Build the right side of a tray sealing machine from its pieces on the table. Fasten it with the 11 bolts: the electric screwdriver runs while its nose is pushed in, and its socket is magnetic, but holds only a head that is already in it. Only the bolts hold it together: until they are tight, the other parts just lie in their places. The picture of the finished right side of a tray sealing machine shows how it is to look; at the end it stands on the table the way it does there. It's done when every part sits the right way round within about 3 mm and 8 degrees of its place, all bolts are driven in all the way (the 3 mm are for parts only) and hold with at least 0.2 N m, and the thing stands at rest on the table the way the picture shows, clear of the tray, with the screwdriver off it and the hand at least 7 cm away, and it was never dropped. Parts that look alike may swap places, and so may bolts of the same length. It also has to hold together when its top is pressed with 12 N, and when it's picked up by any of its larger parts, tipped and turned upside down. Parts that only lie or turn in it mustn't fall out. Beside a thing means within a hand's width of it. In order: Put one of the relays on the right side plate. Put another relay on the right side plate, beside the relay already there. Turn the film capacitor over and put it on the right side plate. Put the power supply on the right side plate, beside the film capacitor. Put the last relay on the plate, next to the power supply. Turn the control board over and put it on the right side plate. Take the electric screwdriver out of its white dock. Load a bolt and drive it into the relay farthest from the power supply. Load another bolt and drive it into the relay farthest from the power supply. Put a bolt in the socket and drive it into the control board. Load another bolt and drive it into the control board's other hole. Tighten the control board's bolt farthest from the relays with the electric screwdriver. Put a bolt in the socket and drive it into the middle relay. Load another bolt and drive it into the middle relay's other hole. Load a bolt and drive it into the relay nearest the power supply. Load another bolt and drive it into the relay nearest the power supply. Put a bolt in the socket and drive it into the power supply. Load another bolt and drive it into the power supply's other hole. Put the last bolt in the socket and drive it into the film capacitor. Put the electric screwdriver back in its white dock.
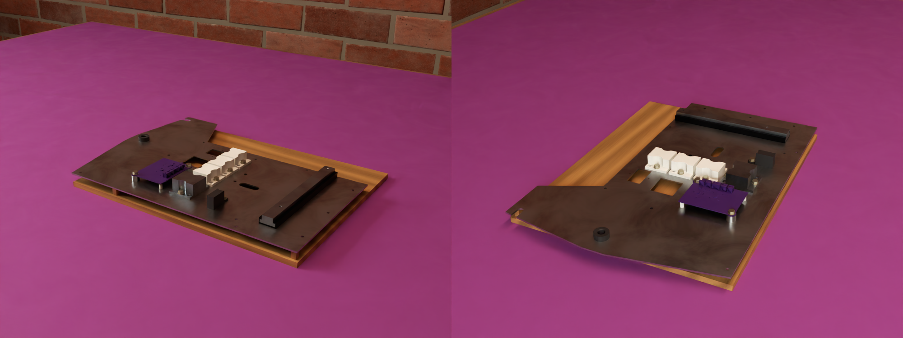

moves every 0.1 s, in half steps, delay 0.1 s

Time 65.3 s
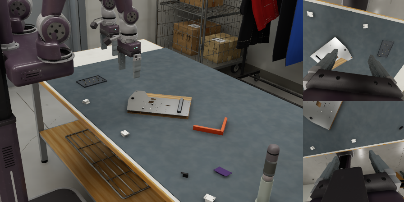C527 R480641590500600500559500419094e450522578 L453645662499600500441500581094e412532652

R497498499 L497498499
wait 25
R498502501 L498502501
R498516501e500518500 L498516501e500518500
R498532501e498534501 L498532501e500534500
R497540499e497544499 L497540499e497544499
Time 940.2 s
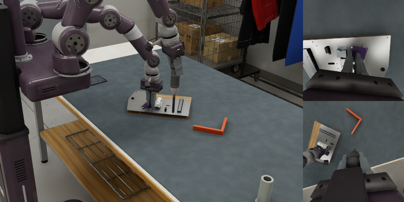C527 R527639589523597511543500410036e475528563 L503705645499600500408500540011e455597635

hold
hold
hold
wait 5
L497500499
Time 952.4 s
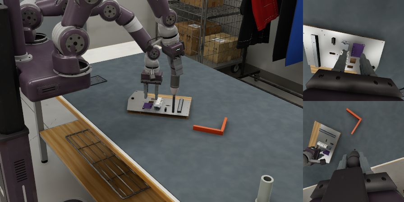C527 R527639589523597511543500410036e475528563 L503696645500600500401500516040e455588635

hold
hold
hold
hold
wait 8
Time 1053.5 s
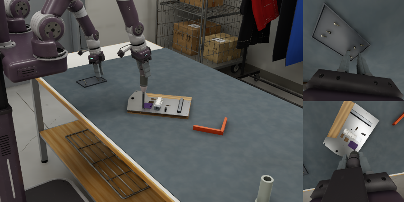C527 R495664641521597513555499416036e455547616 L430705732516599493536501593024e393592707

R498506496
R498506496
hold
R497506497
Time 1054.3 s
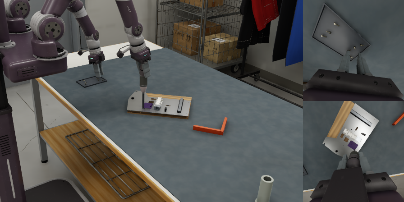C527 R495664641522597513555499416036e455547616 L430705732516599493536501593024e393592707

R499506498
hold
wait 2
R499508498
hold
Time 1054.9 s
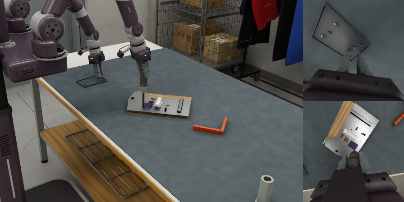C527 R495664641522597513555499416036e455547616 L430705732516599493536501593024e393592707

R499506498
hold
hold
hold
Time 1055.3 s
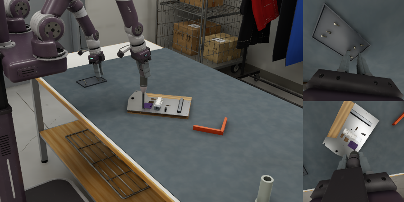C527 R495664641522597513555499416036e455547616 L430706732516599493536501593024e393592707

hold
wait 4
Re497512499
hold
hold
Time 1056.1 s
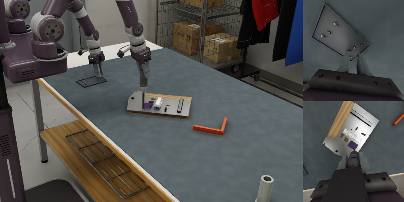C527 R495664641522597513555499416036e455548615 L430706732516599493536501593024e393592707

hold
hold
hold
hold
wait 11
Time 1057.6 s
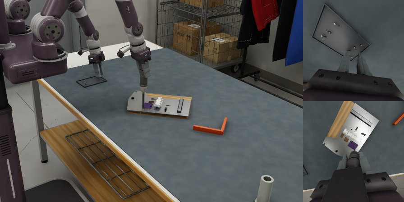C527 R495664641522597513555499416036e455548615 L430705732516599493536501593024e393592706

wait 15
R499504498
R499492498
R499482498
R499476498
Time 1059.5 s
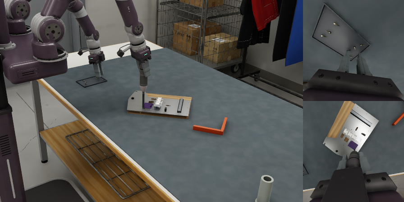C527 R495663641522597513555499416036e454547615 L430706732516599493536501593024e393592706

R499464498
R497458497
R497460497
R498464501
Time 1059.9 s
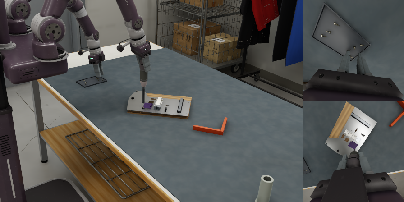C527 R495655641522597513555499416036e450542612 L430705732516599493536501593024e393592706

R500474500
hold
hold
R497496499
hold
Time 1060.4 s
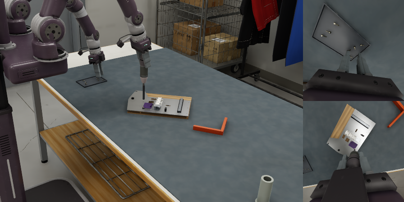C527 R495652641522597513555499416036e449540611 L430705732516599493536501593024e393592706

hold
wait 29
L499482498500498500500
L498464496500494500500
L491458491499480503500
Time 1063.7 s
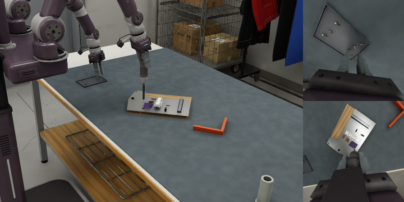C527 R495652641522597513555499416036e449540612 L430703732516599494534501594024e393591706

L484462483497462508500
L481476482495448509500
L479490479495442509500
L478498477497440508500
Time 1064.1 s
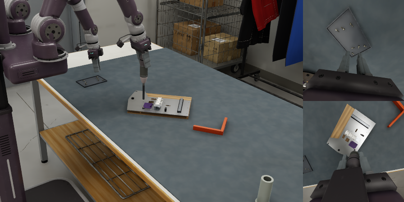C527 R495652641522597513555499416036e449540612 L427697729512599496504504600024e393582704

L477498478499440507500
L474496477499440507500
L474498472499438507500
L477500473501440506500
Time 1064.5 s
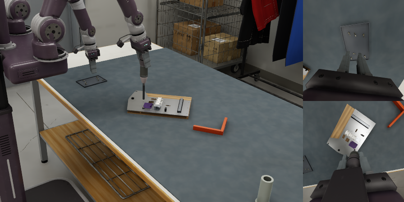C527 R495652641522597513555499416036e449540612 L422697723507600500453503588024e394577701

L478502475501444506500
L478518477500454504500
L480538481501468502500
L484542485501482502500
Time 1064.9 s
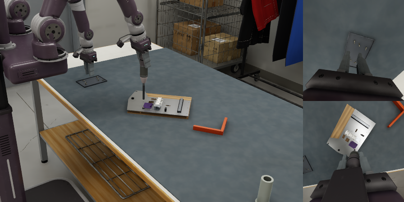C527 R495652641522597513555499416036e449540612 L418700719503600503427500569024e395577700

L491530491
L494514496
hold
L499498498
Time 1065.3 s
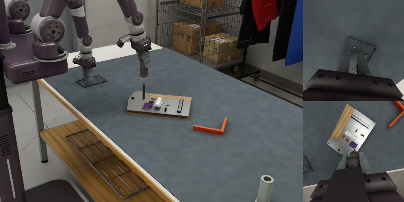C527 R495652641522597513555499416036e449540612 L416706717502600503424500565024e397582700

hold
hold
hold
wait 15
L497500499500500500486
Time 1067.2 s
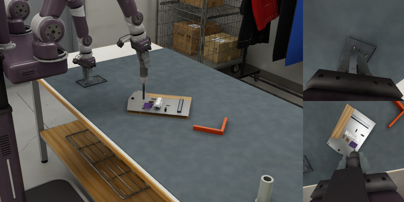C527 R495652641522597513555499416036e449540612 L416706717502600503424500565024e397582700

L497506499
L498510496
L498510496
L498508496
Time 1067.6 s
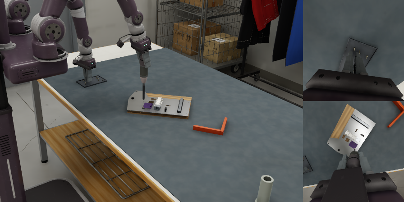C527 R495652641522597513555499416036e449540612 L416708717502600503424500565009e397584700

L498508496
L497508497499500498503
L497510499499500498503
L499508498502500499496
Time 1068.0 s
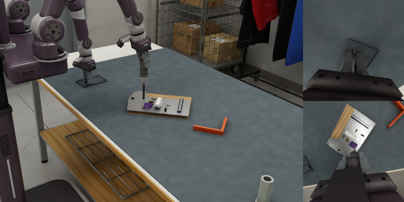C527 R495652641522597513555499416036e449540612 L416710716503600503424500565012e397586700

L499508498
L499506498
L499498498
hold
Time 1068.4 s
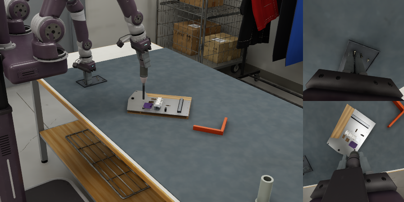C527 R495652641522597513555499416036e449540612 L416711716503600504424500565007e398587700

hold
hold
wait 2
L498498501500500500493
hold
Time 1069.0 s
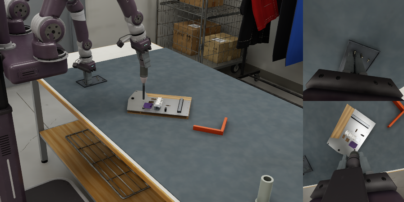C527 R495652641522597513555499416036e449540612 L416711716503600504424500565007e398587700

hold
hold
hold
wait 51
L497490499
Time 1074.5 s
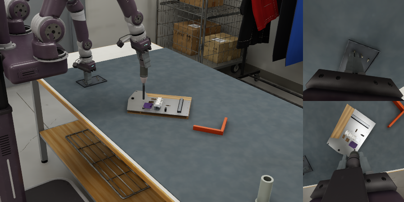C527 R495652641522597513555499416036e449540612 L416711716503600504424500565002e397587700

L497474499
L499454498
L500434496497498499500
L509436485492488497500
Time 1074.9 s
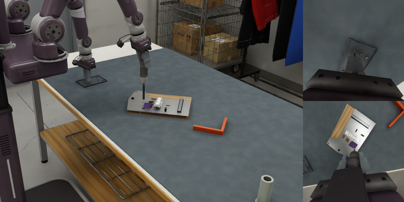C527 R495652641522597513555499416036e449540612 L416704716503600504424500565002e396578699

L522462466482468490500
L536484453475454483500
L540494449470450483500
R494494501503498501500 L539494447467450485500
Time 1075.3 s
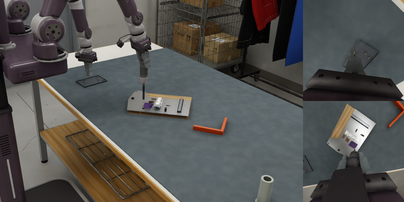C527 R495652641522597513555499416036e449540612 L421697710510599495412511547002e394575697

R482492504507496506500 L538494448465450485500
R472490506512492512500 L538494448464452488500
R461488511518486516500 L538494448463452491500
R457486516522484519500 L538494448461452492500
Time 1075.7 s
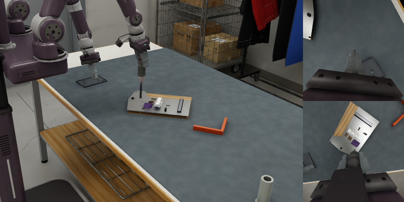C527 R492652642517597519557506418036e448539610 L429696699524594477404526507002e392578694

R453484517524482520500 L538496448458454495500
R451482518526482519500 L538496448457456498500
R451480518527484516500 L536494448455456499500
R451484518525486515500 L534492449454458501500
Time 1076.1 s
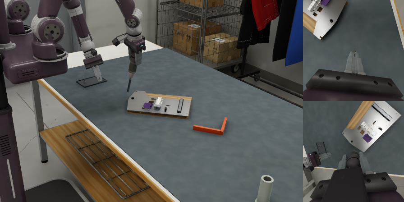C527 R482649646500593537565528429036e446540605 L438695688537584461409524466002e394583694

R452492524521488512500 L531494453455462503500
R458500528515490509500 L530498455461468502500
R465508529509494505500 L530508455470476503500
R470514525 L526514461478484501500
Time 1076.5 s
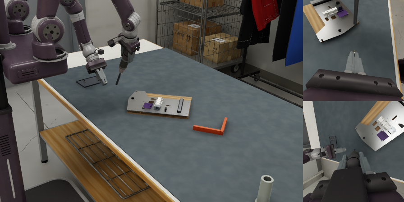C527 R473648651489586550567544440036e445541604 L445694677548571448423507437002e397589693

R480510518 L518514472489492501500
R485504511501500502500 L510510482
hold
hold
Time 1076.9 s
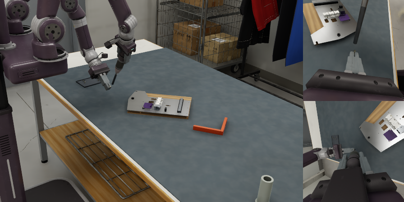C527 R469651656487585551567545441036e444543607 L450697671551566445427499431002e400594691

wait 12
R496498500
R492504502
R490508502
R492508502
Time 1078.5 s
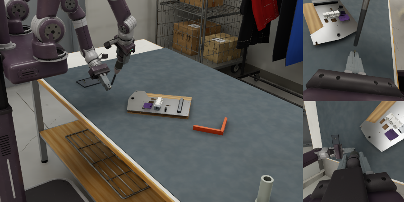C527 R468652656487585551567545441036e444544608 L450698671551566445427499431002e400594691

R495508503
R495506503 L497496499
R496502502
R496498502
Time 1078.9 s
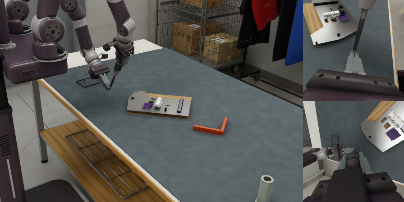C527 R467655657487585551567545441036e445546608 L450697671551566445427499431002e399594691

R496498500
hold
R497498499501500502500 L499498498
hold
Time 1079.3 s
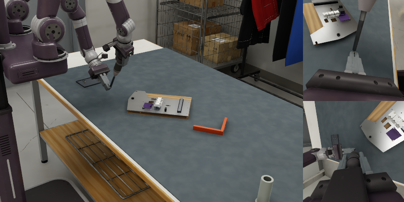C527 R467655657487585551567545441036e445546609 L450697671551566445427499431002e399594691

hold
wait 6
R496500500
R494504501
R494504501
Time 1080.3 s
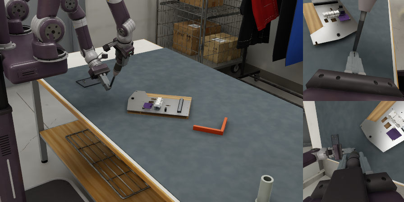C527 R467655657487585551567545441036e445546609 L450698671551567446427499431002e400594691

R495506503
R495506503
R494506501
hold
